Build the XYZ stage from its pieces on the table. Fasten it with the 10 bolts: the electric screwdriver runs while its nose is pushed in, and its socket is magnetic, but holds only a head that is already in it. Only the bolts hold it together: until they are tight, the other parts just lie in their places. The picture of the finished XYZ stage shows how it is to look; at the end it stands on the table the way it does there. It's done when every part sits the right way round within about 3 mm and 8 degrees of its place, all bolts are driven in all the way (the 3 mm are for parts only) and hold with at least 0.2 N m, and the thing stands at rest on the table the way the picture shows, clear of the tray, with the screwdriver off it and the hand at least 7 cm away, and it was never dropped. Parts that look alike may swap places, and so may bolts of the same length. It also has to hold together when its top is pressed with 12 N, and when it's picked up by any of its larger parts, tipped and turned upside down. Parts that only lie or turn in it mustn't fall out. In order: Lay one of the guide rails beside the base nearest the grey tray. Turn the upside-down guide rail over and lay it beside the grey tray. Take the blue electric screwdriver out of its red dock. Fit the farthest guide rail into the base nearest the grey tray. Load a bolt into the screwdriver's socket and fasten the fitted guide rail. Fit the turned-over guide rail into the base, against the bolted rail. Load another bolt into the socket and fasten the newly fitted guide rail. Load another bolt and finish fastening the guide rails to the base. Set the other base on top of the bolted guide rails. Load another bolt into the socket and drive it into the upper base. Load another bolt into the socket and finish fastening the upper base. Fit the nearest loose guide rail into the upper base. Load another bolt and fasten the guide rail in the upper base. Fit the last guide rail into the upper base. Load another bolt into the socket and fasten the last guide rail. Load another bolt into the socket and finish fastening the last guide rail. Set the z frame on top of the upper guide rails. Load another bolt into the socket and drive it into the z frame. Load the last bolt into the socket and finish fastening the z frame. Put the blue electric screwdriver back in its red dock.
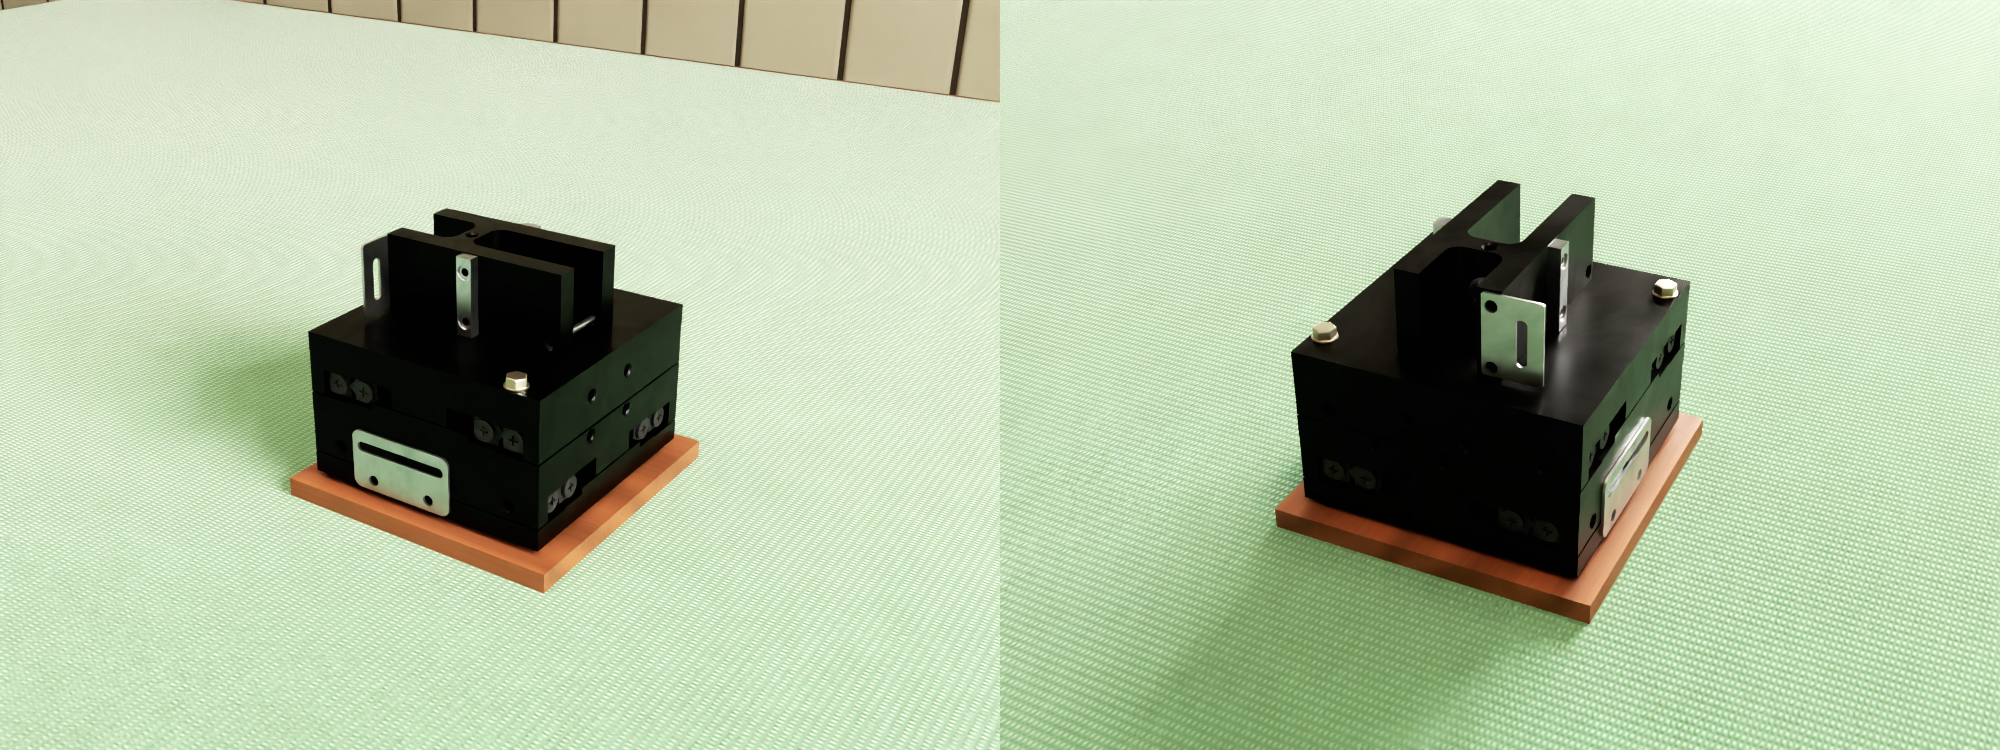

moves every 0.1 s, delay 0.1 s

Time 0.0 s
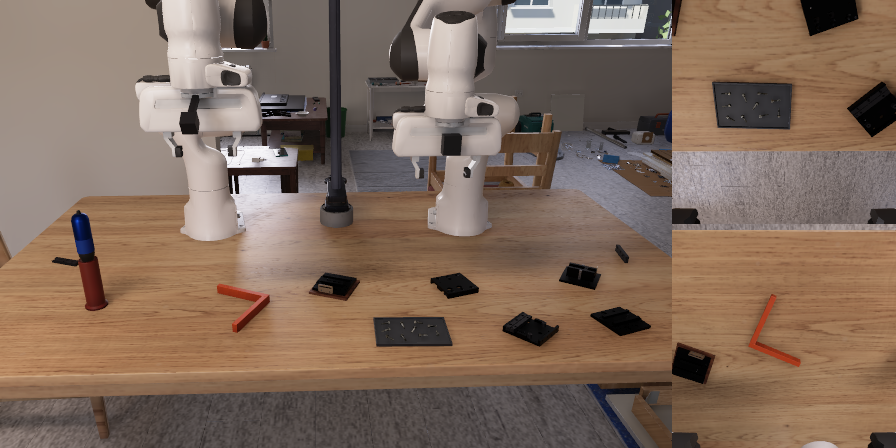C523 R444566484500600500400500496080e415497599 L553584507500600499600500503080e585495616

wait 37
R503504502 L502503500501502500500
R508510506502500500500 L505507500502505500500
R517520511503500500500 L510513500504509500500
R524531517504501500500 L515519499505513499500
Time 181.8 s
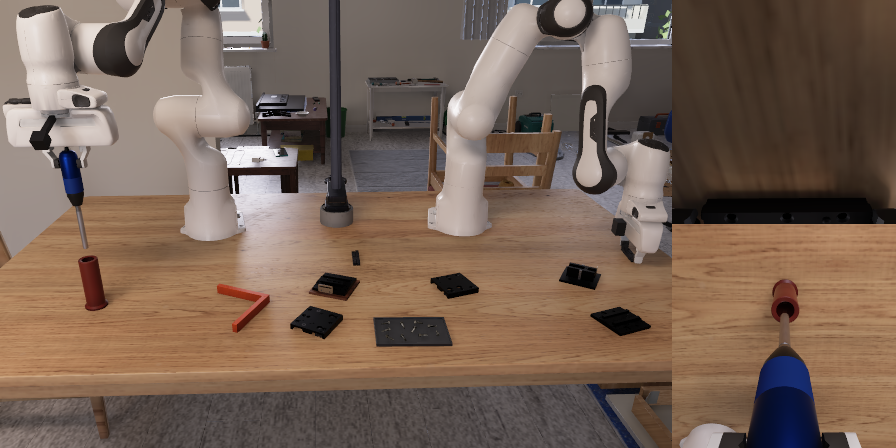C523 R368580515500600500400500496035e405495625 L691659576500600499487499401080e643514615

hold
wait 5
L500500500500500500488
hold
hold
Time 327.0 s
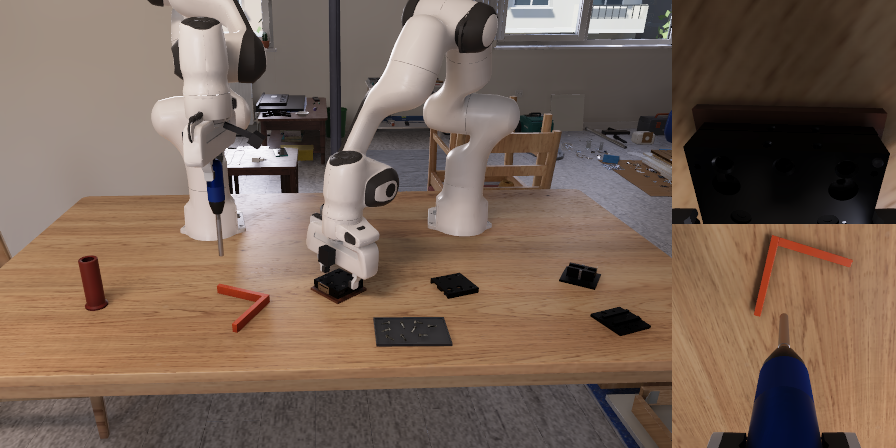C523 R439586517500600500487500401035e408495626 L502653532494600504568507427080e563516577

L499500501502500502500
hold
hold
hold
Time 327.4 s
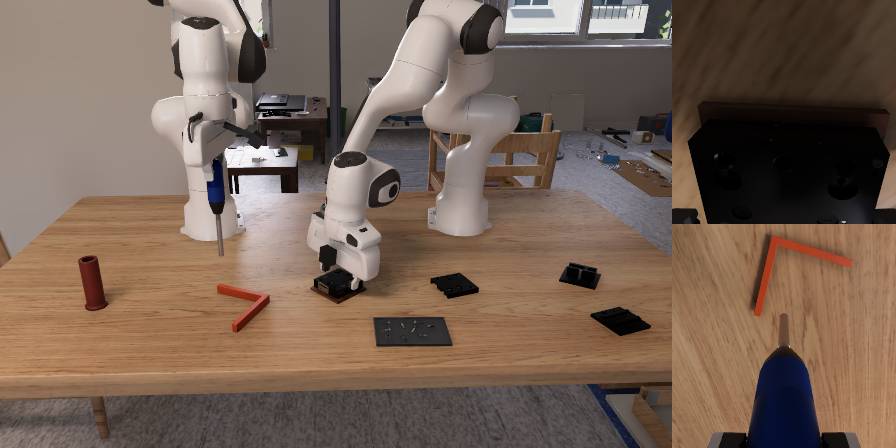C523 R439586517500600500487500401035e408495626 L502653532491599507568511428080e565516576

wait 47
L500499500
L501497499
L503493497
L504489494
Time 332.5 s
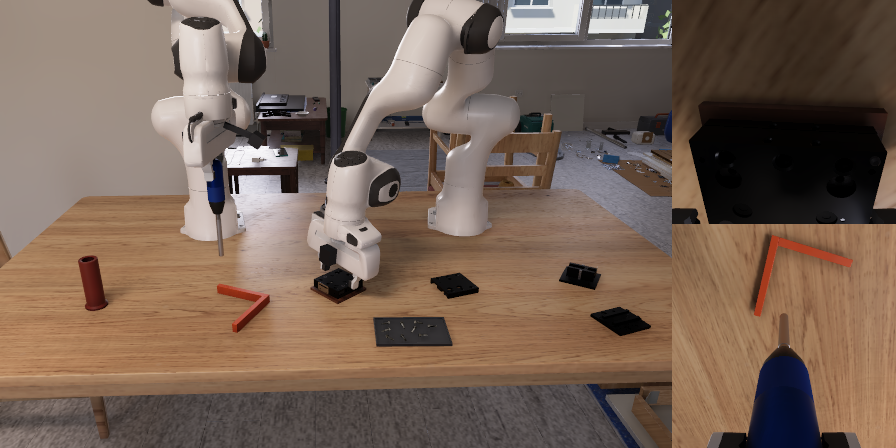C523 R439586517500600500487500401035e408495626 L502652532491599507568511428080e565516576

L507488489500503499460
L512491481499507499460
L517494471498511499460
L520498465498515498460
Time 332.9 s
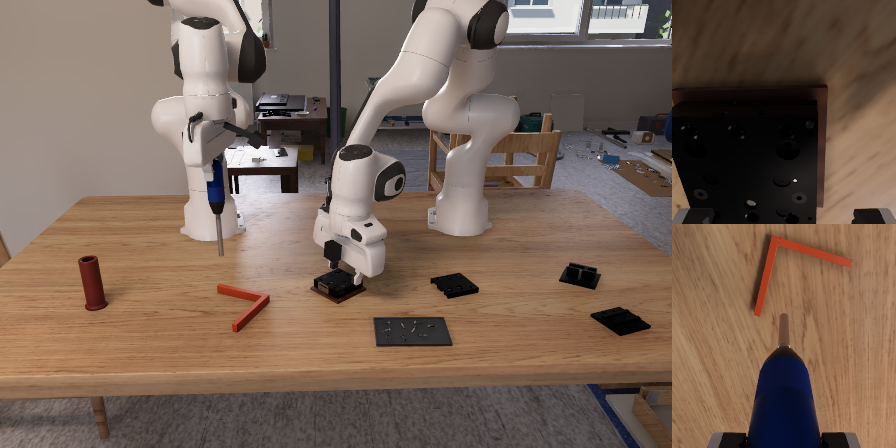C523 R439586517500600500487500401035e408495626 L506648526493600506563509423057e568514577

L522499461498517498460e506507489
L524499459497518498500
L523499458496519498500
L523501458496518498500
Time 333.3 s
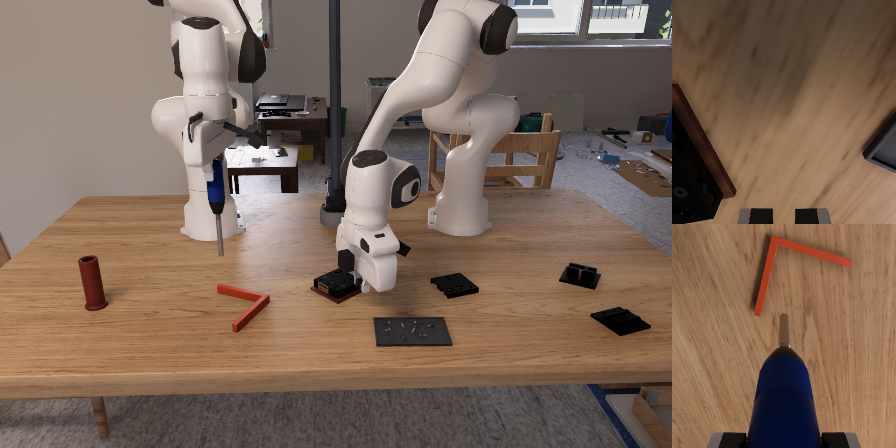C523 R439586517500600500487500401035e408495626 L515647509497600504540504409010e572517573

L520505462497516499500
L517510471498512499500
L510513482498508500500
L504513493
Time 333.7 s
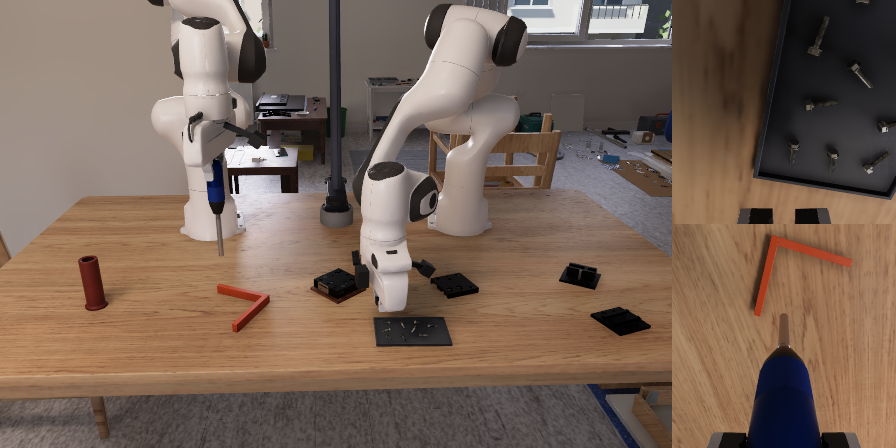C523 R439586517500600500487500401035e408495626 L524650494499600500519500402010e575522566

L500511499
hold
hold
hold
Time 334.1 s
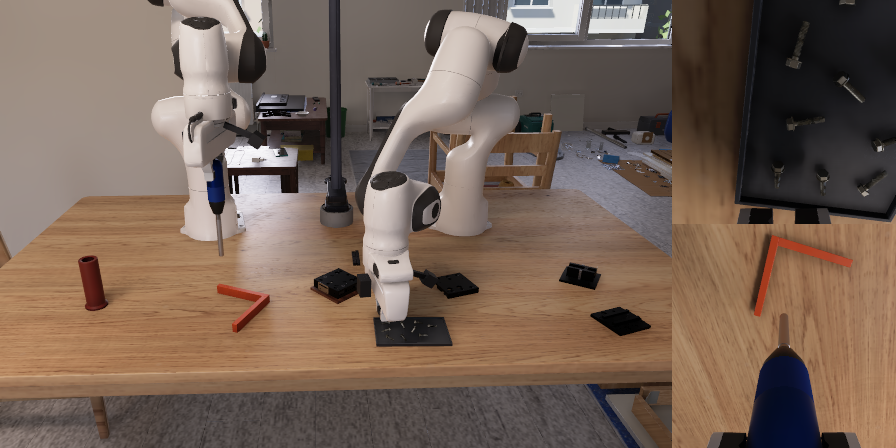C523 R439586517500600500487500401035e408495626 L524653493499600499518500402010e575525563

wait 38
L500501500500500500503
L500502500500501500500
L500503501
L500504501500502500496
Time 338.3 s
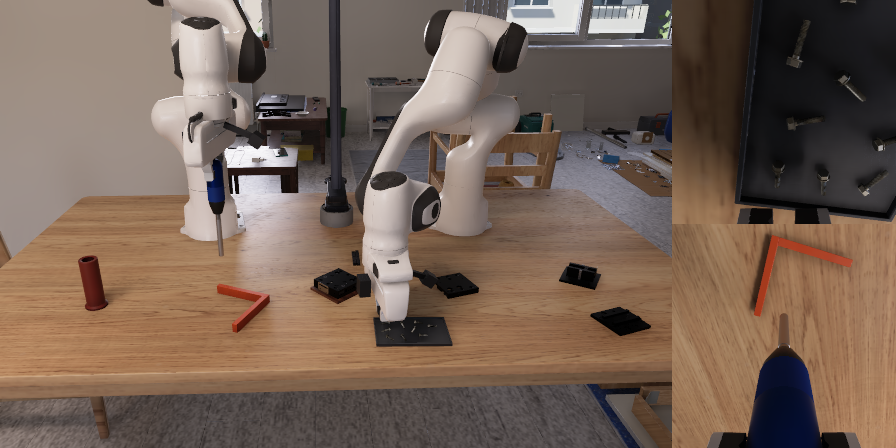C523 R439586517500600500487500401035e408495626 L524654493499600499517499401013e575525563

L500505501
L500506501500502500500
L500505501500502500500
L500505501500502500500
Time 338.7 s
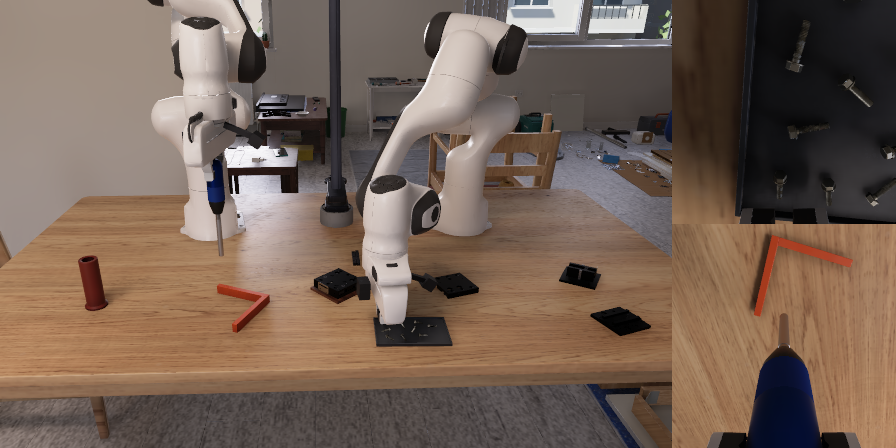C523 R439586517500600500487500401035e408495626 L524656494499600499514499401008e575526563

L500504501
L500503501
L500502500
L501502500
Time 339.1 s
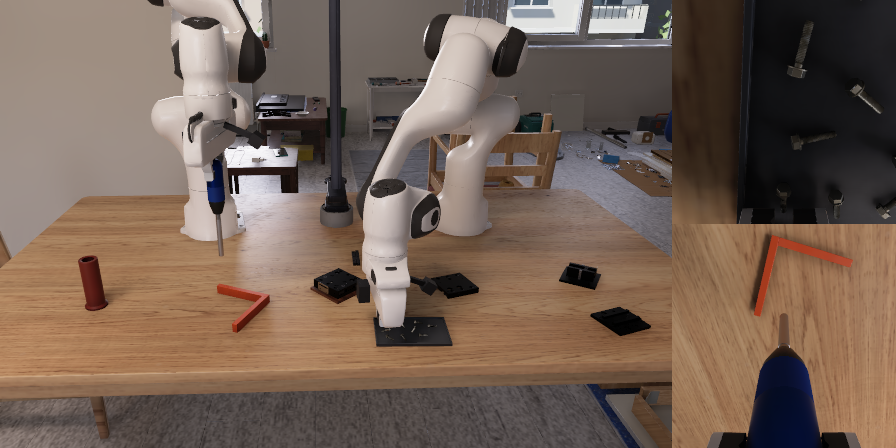C523 R439586517500600500487500401035e408495626 L524657494499600499513499401008e575527562

L501503500
hold
L500502500
hold
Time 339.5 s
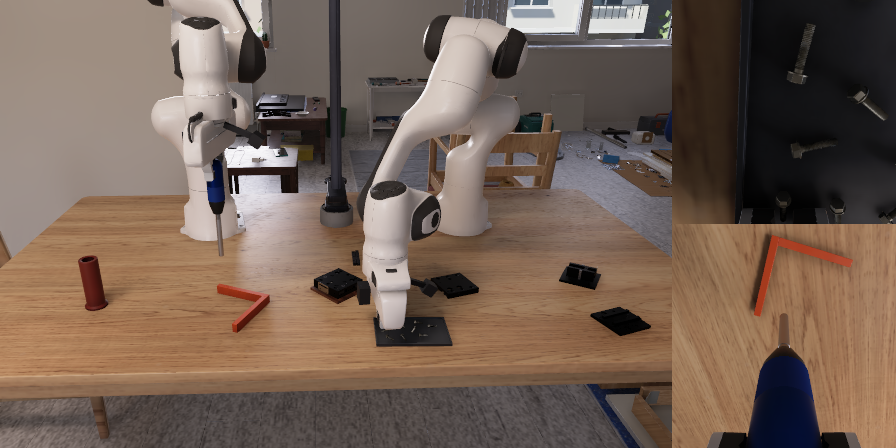C523 R439586517500600500487500401035e408495626 L524659494499600499513500401008e575528561

L500501500
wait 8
L500500500500500500497
hold
hold
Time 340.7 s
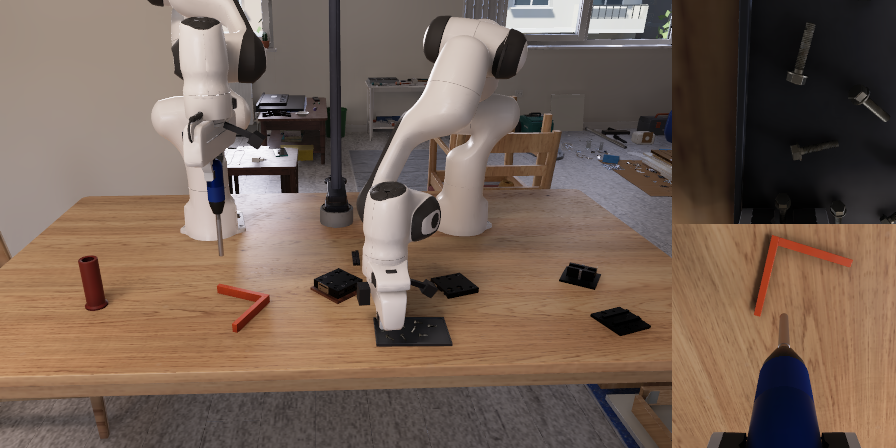C523 R439586517500600500487500401035e408495626 L524659494499600499513499401008e574528561

hold
hold
hold
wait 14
L500497500
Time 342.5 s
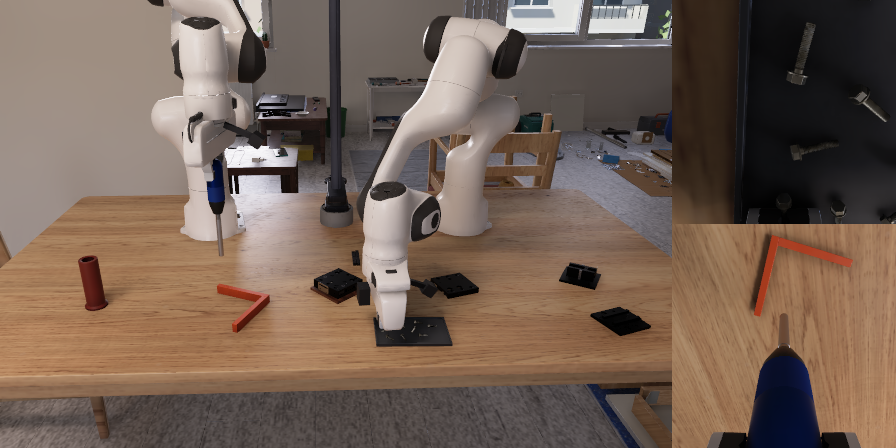C523 R439586517500600500487500401035e408495626 L524659494499600499513499401002e574528561

L500493500
L499488501500497499500
L499485504501493497500
L500485508501485495500
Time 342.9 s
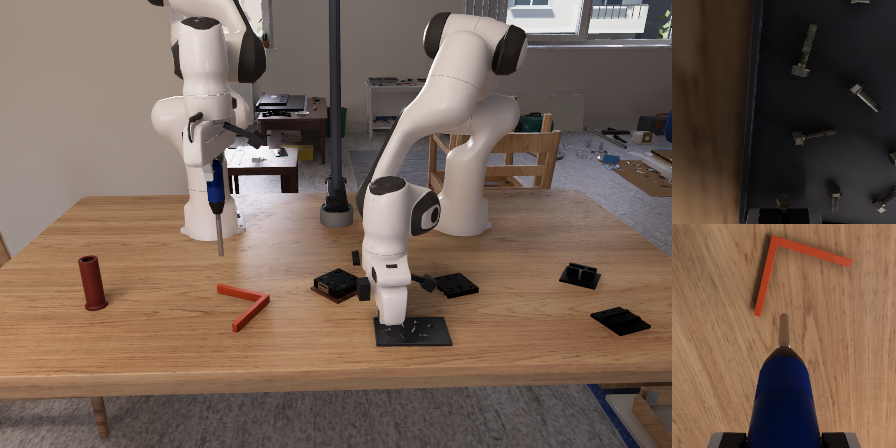C523 R439586517500600500487500401035e408495626 L524655495500600500516500401002e575526563

L501488511502476492500
L501490515503471492500
L501490516503468494500
L501491516503466496500
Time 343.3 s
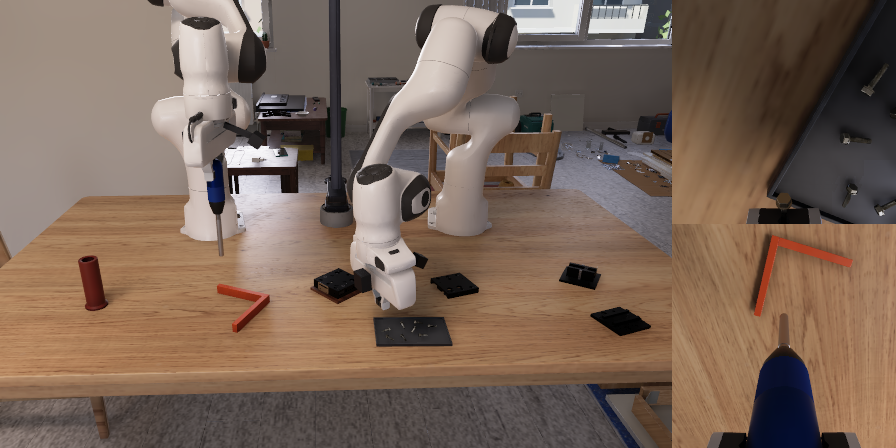C523 R439586517500600500487500401035e408495626 L524650500509600505550500414002e571521568

L499493516502466498500
L499493515501466499500
L499492515500466499500
L499492515500466500500
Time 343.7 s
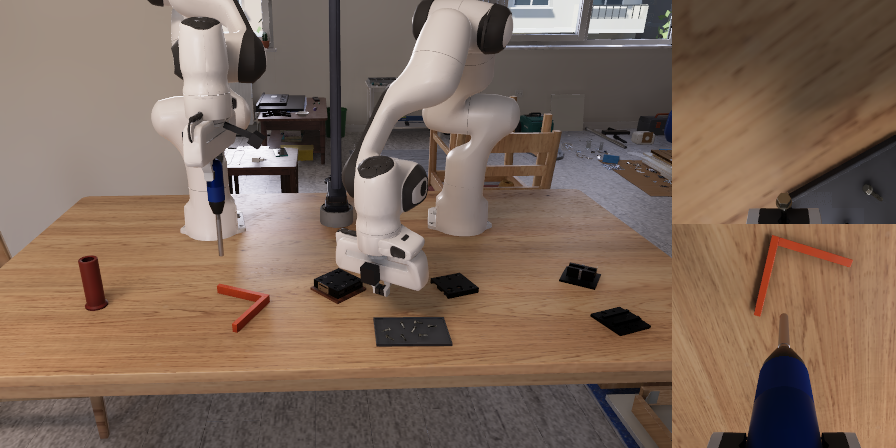C523 R439586517500600500487500401035e408495626 L524647506507599511587500451002e569517573

L498492517501467500500
L500492517502466500500
L499492516502466500500
L499492516504467501500
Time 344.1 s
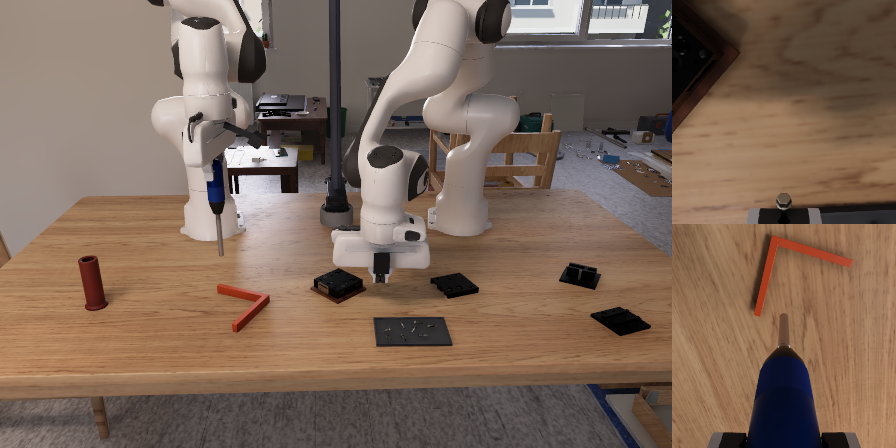C523 R439586517500600500487500401035e408495626 L524643514499599514600500501002e569513578

R501498501 L499492517507468502500
R508497502 L500493516510468504500
R518496504 L500493515512469506500
R532495507 L499493514513470509500
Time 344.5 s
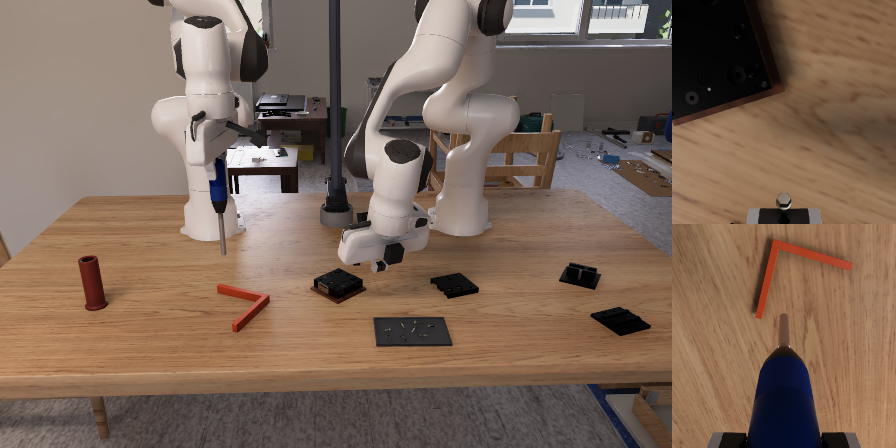C523 R442585517500600500487500401035e408495626 L524640521486597522587501549002e571509583

R544492510 L498493514514472512500
R552491511500500499500 L498494514515474515500
R553491511 L498493513514475518500
R553491511 L498492512514477521500
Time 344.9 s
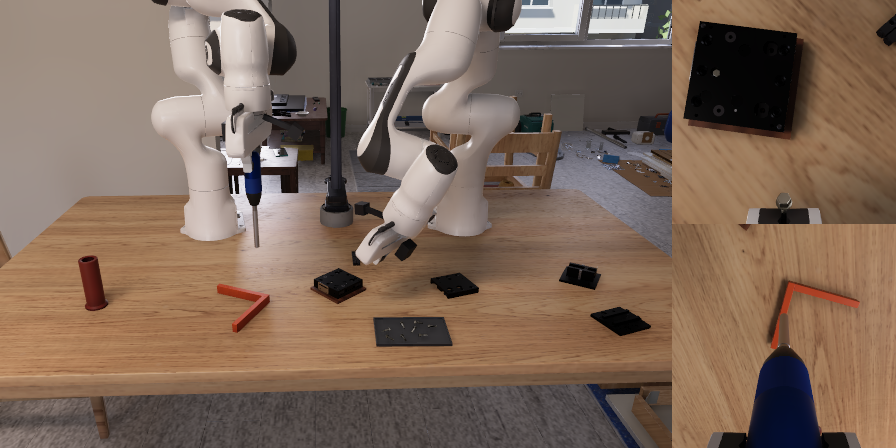C523 R461582521500600500486500401035e410495625 L523637527458586529559502581002e576507584

R552491511 L499493510513478524500
R552491512 L499493509511480527500
R552491511 L498493508509481528500
R553491512 L498493507507482530500
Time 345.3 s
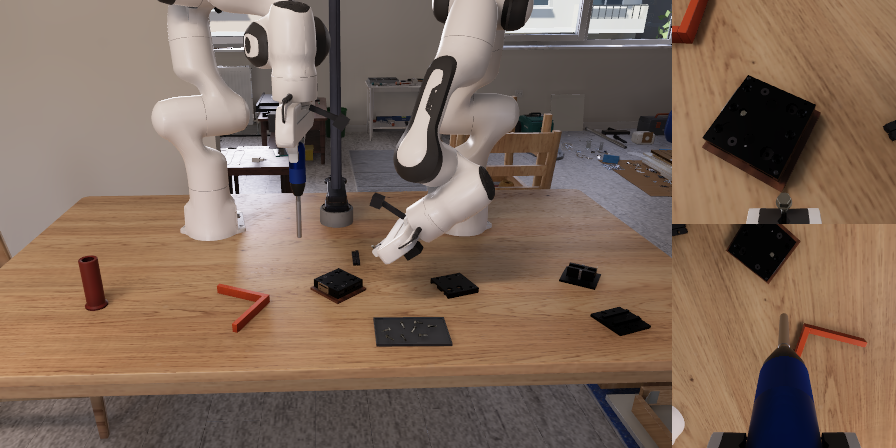C523 R483579527500600500486500401035e414495621 L522634532423560522529501596002e582506584

R553492512 L498493507505483531500
R553492512 L499493506503485529500
R552492510 L500494504502487526500
R547494509 L501496503502491519500
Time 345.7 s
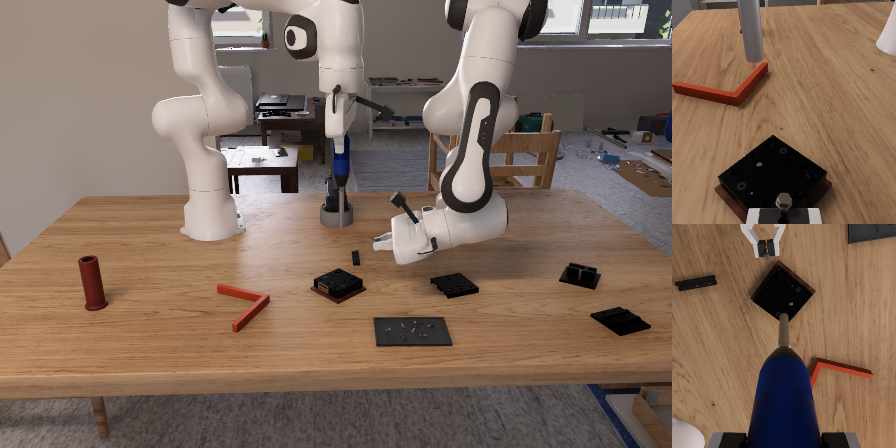C523 R506575532500600500486500401035e420495614 L521632534402522504504502600002e588510578

R540497508500500499500 L501498501501495511500
R527504505 L500499500500498505500
R513510502
R503511500
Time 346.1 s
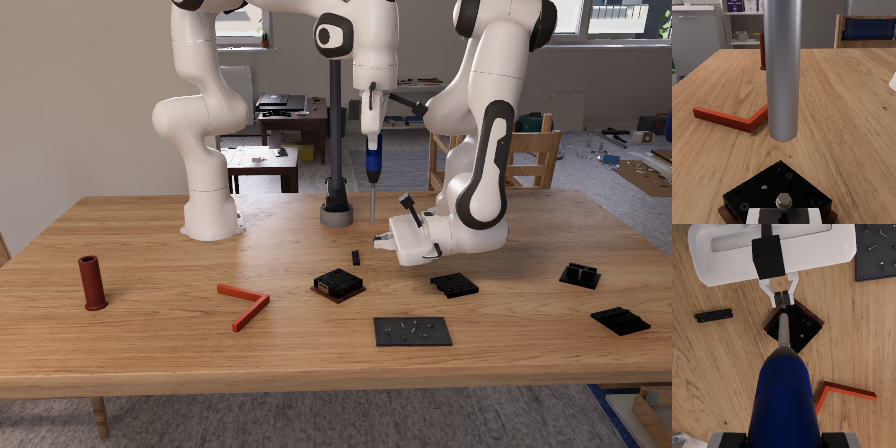C523 R521576535500600500486500401035e427497606 L521631535400508497497500600002e592514572

R500508500
hold
L500500501
R500499500
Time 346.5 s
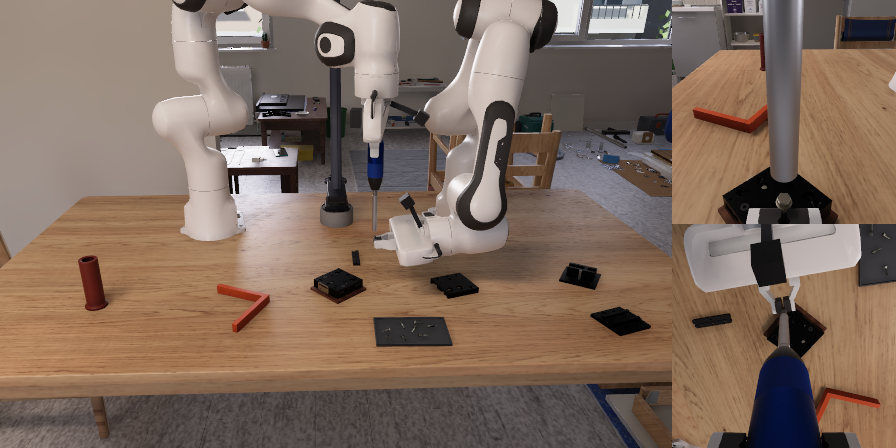C523 R521579535501600500486500401035e428497605 L521631535400508497497500600002e592514572

hold
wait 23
R500501501
R501504501
R501505501
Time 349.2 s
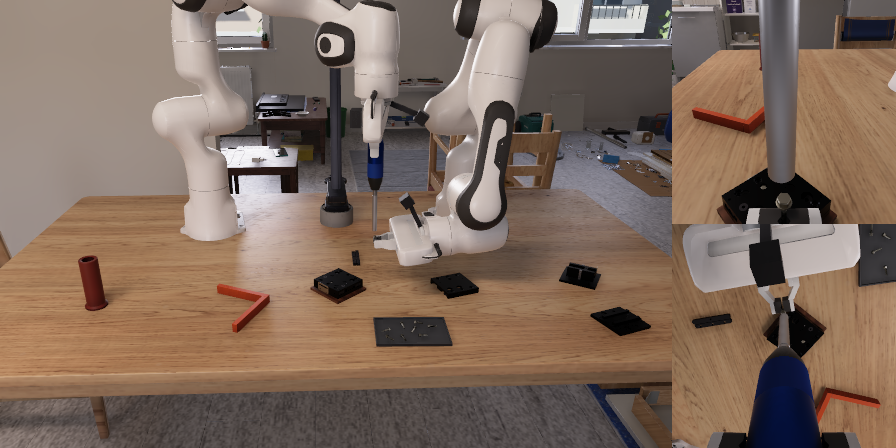C523 R521579535501600500486500401035e428497605 L521631535400508497497500600002e592514572

R501504500
R500502499
R500502499
R500502500
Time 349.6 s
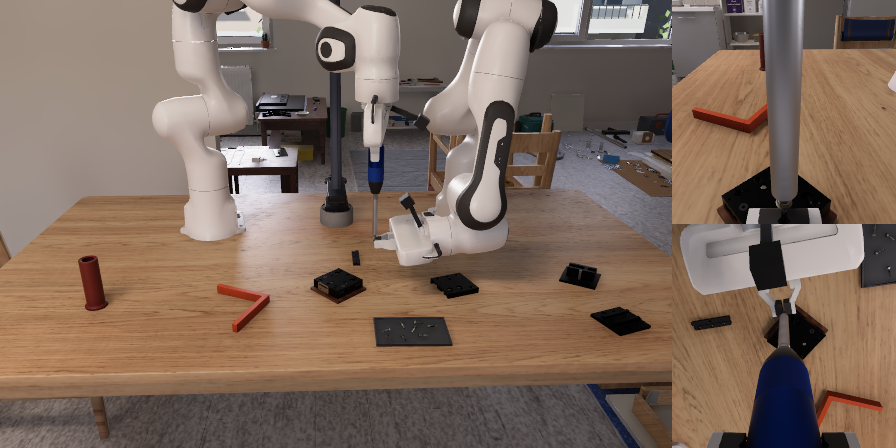C523 R522582535501600500486500401035e428498604 L521631535400508497497500600002e592514572

hold
R500500500
R499500500
hold
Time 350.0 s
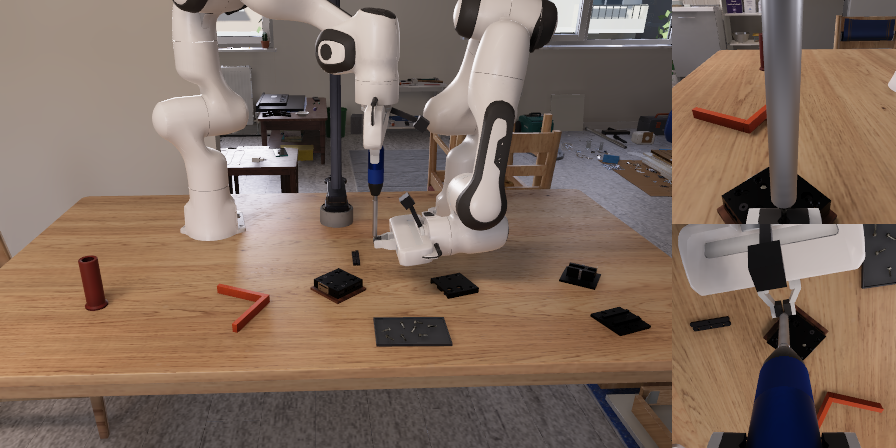C523 R522582535501600500486500401035e428498604 L521631535400508497497500600002e592514572

R500499499
R501499499500500500500
hold
R501500500
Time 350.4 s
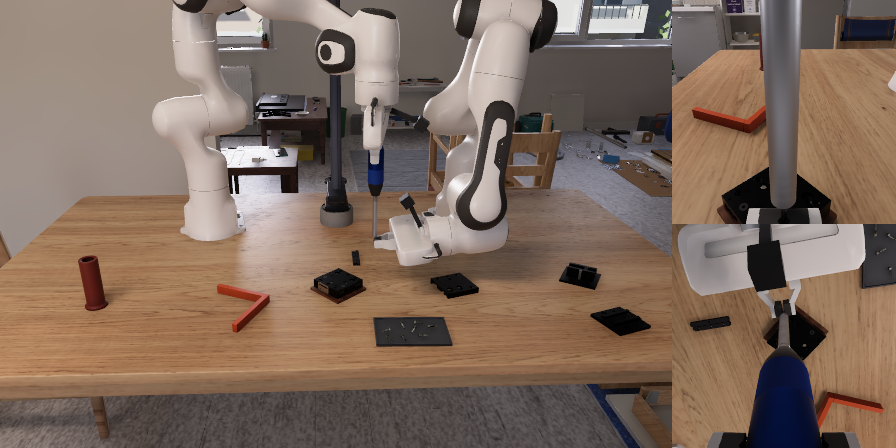C523 R522583535501600500486501401035e428498604 L521631535400508497497500600002e592514572

hold
R501500501
R500500502499500499500
hold
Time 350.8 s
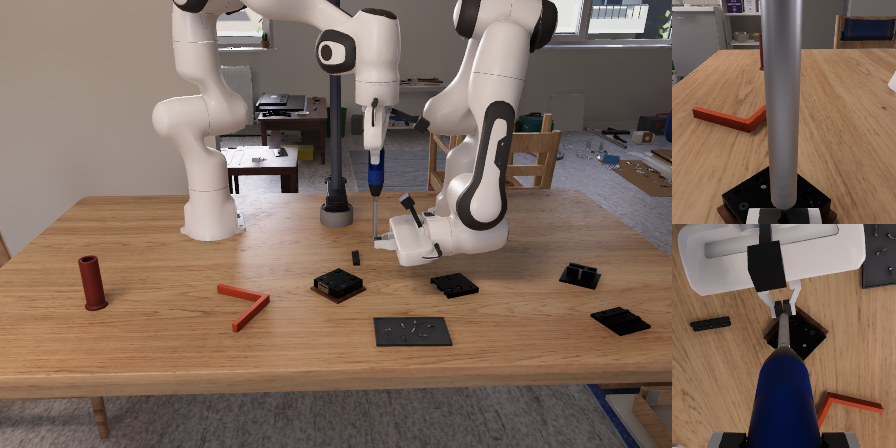C523 R522583535501600500486500401035e429498604 L521631535400508497497500600002e592514572

R499500501
hold
R500501499
R500503499
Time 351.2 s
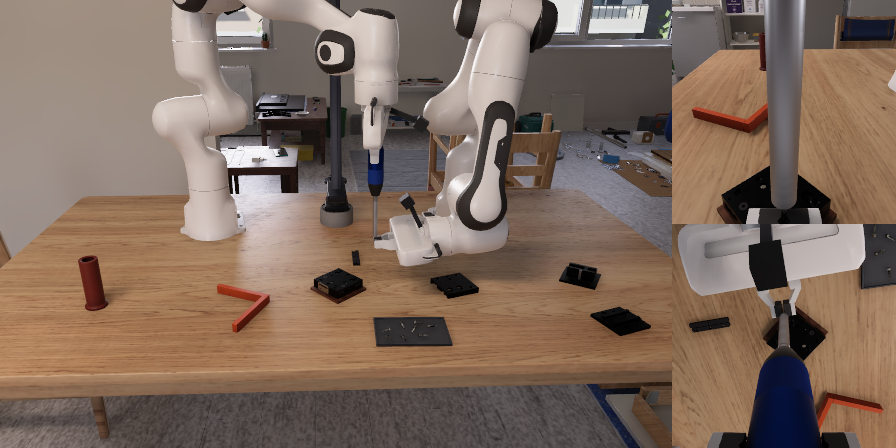C523 R521583535502600499486499401035e428498605 L521631535400508497497500600002e592514572

R500505499
R500506500
R500505500
R500504500
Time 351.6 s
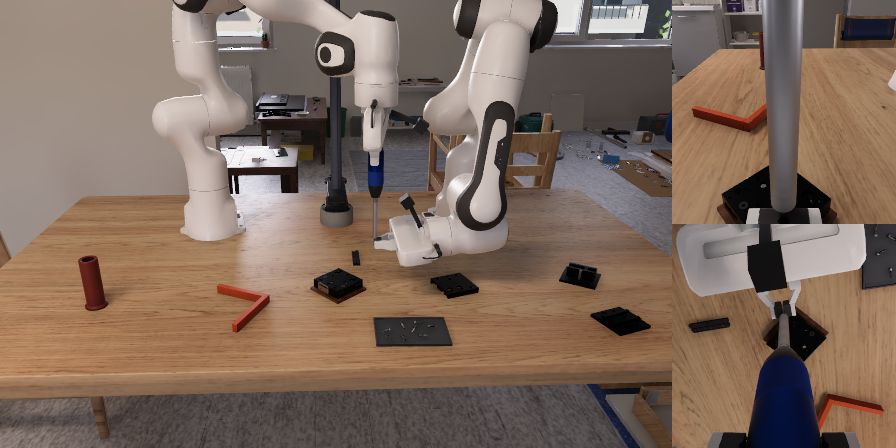C523 R522584535501600500486500401035e428498604 L521631535400508497497500600002e592514572

R500504500
R500502500
R500501500
R500499500
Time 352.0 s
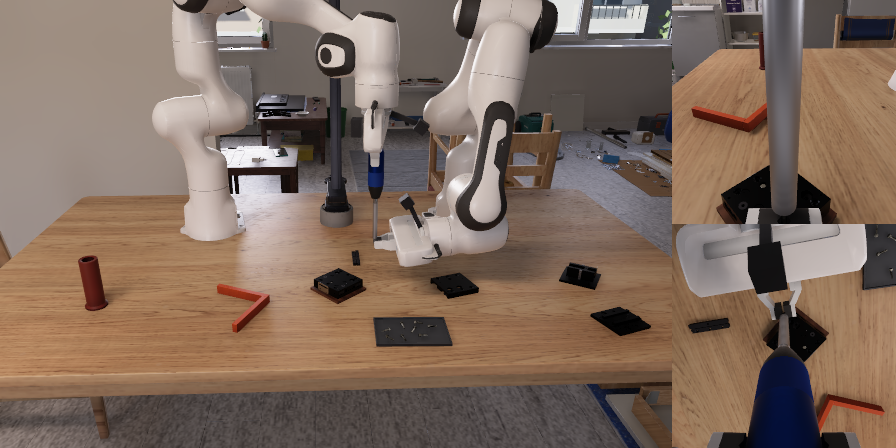C523 R522584535501600500486500401035e429498604 L521631535400508497497500600003e592514572

R500499500
hold
L500499500
hold
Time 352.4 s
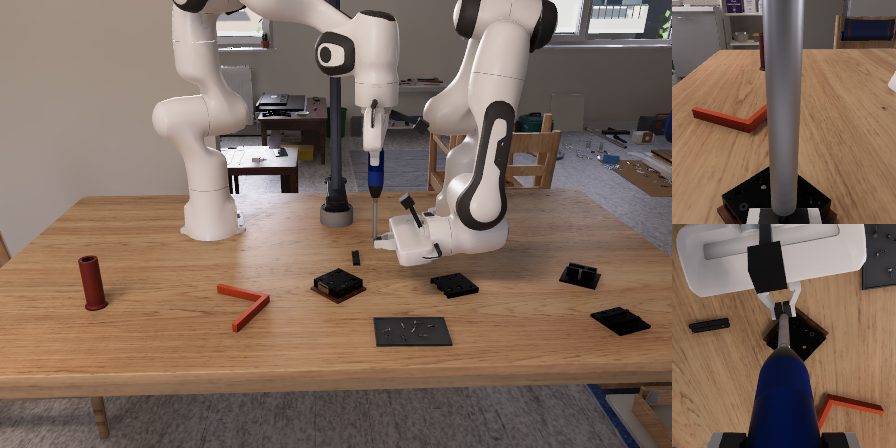C523 R522584535502600500486500401035e428498604 L521631535400508497497500600002e592514572

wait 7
L500499500500500500497
hold
hold
L500499500500500500508
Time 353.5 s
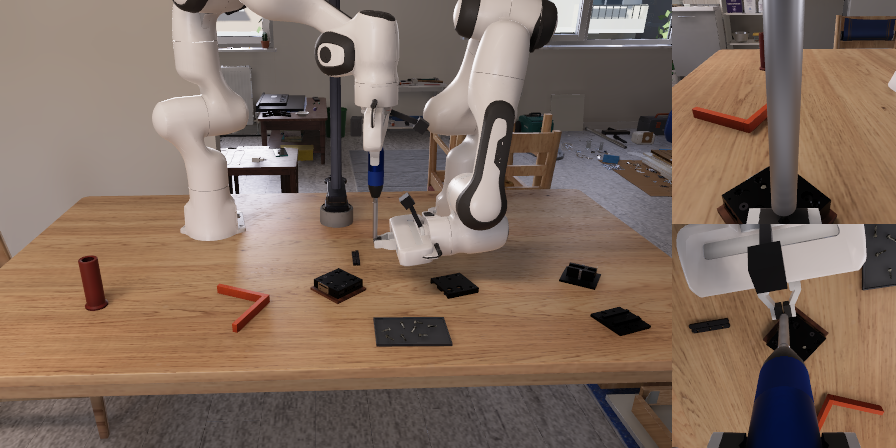C523 R522584535502600500486500401035e428498604 L521631535400508497497500600002e592514572

L500499500500500500508
hold
hold
hold
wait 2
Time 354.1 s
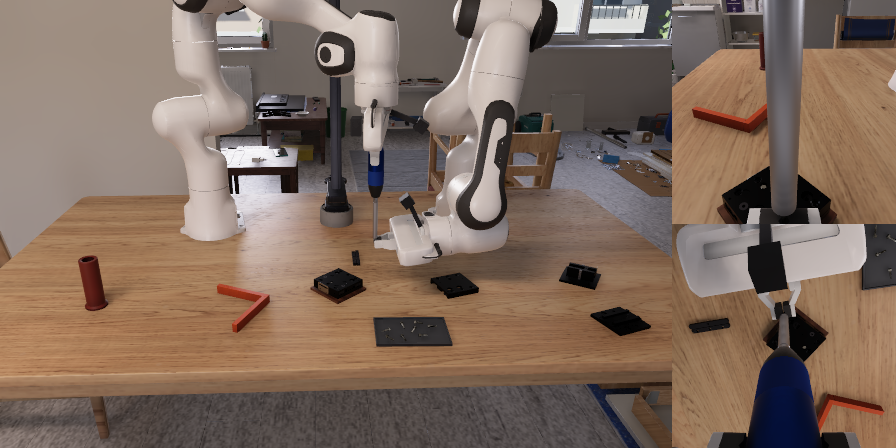C523 R522584535502600500486500401035e428498604 L521631535400508497497500600002e592514572

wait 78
L500500500500500500514
L500500500500500500510
hold
hold
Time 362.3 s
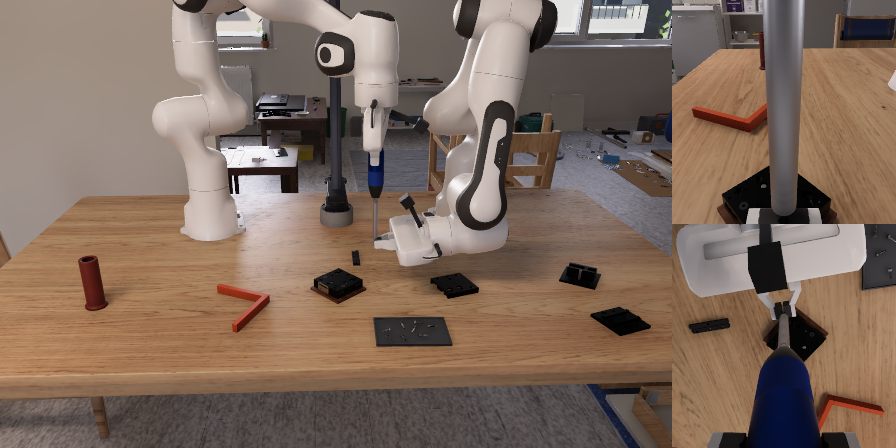C523 R522584535502600500486500401034e428498604 L521631535400508497497500600010e592514572

L500500500
hold
hold
L500500500500500500508
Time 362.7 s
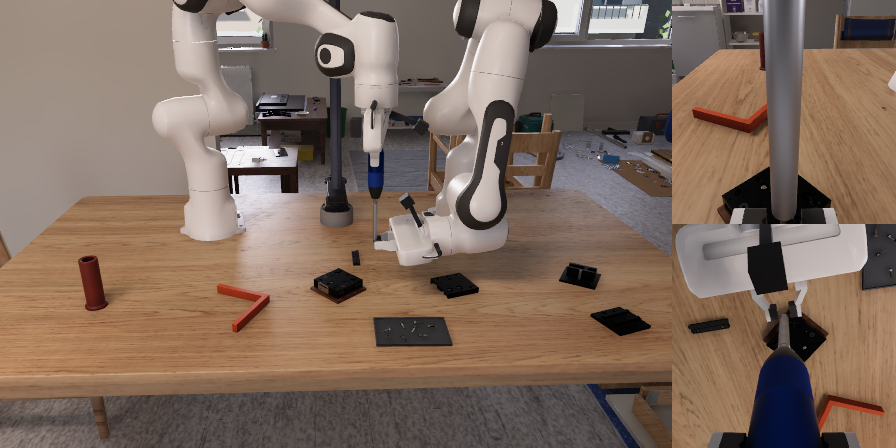C523 R522584535502600500486500401035e428498604 L521631535400508497497500600012e592514572

hold
hold
hold
hold
hold
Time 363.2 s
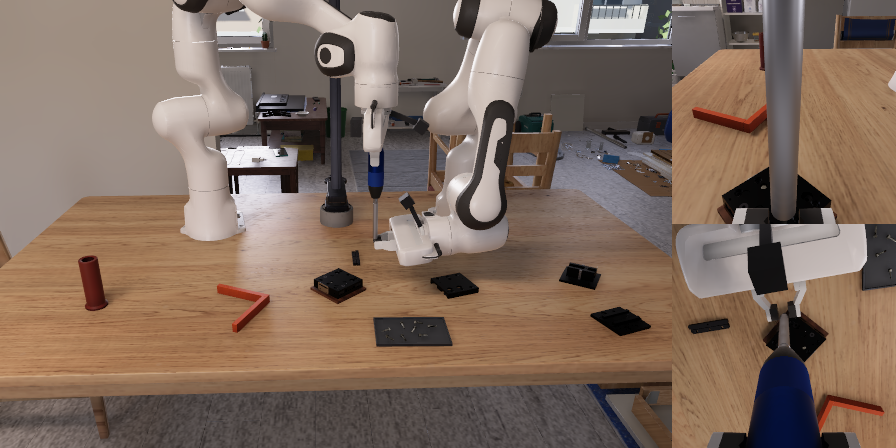C523 R522584535502600500486500401035e428498604 L521631535400508497497500600014e592514572

hold
L500500500500500500503
hold
L500500500500500500497
hold
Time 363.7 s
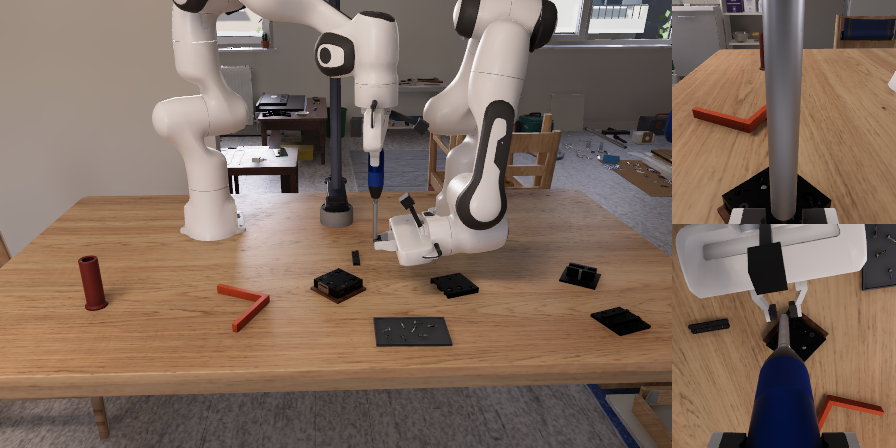C523 R522584535502600500486500401035e428498604 L521631535400508497497500600017e592514572

hold
hold
hold
hold
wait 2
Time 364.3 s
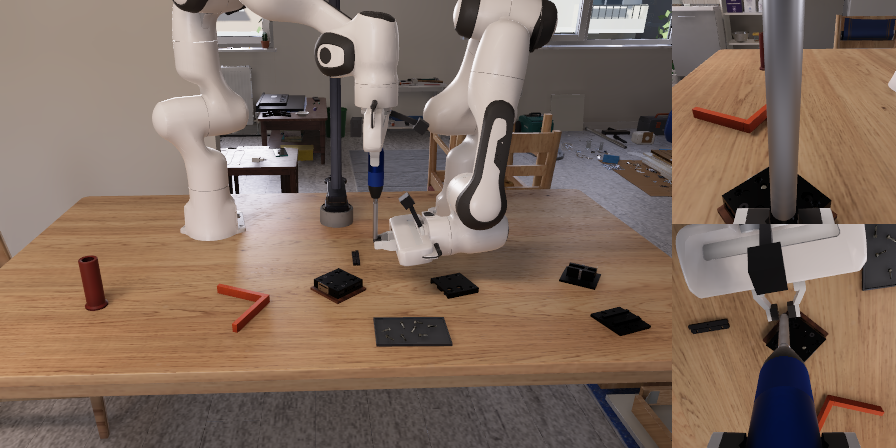C523 R522584535502600500486500401035e428498604 L521631535400508497497500600013e592514572

hold
hold
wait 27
R500497500 L500501500
R500494500
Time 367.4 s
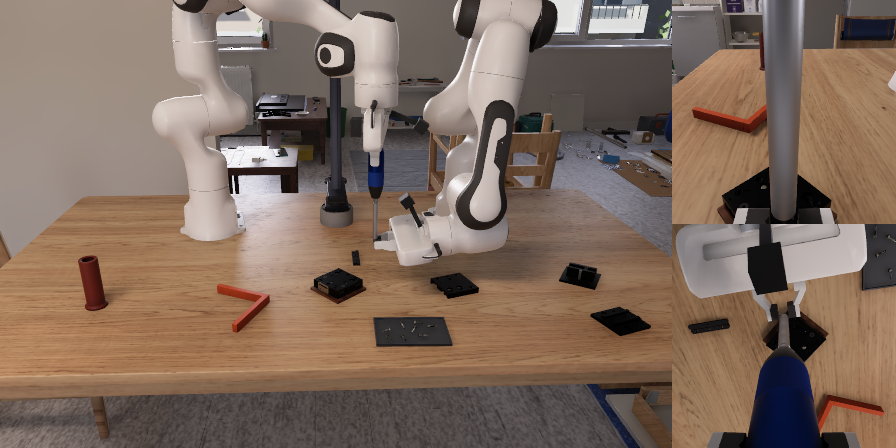C523 R522584535502600500486500401035e428498604 L521631535400508497497500600013e592514572

R500489500 L500503500
R500484500 L500504500
R496488501 L500505500500500498500
R490497501501500500500 L500505499500500495487
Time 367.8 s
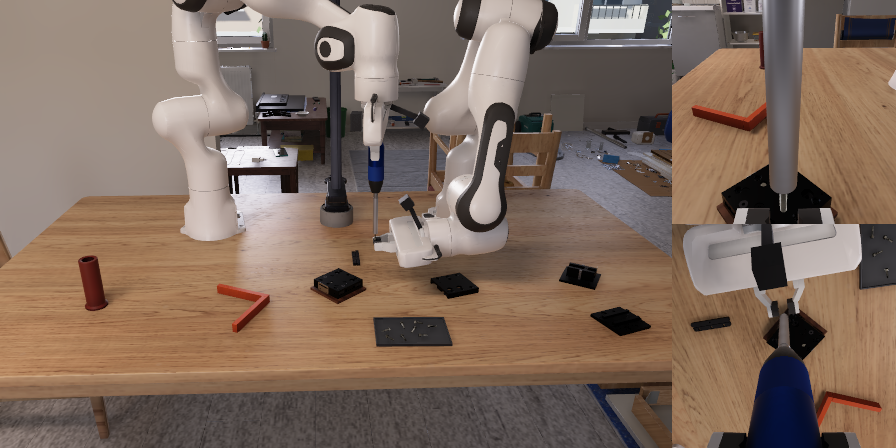C523 R522580535502600500486500401035e428497605 L521632535400508497497500600013e592515571

R481513503 L501507500500500490500
R472527506501500500500 L502508500501500485500
R466537507502500500500 L502508501501500483500
R465539506 L502508501500500483500
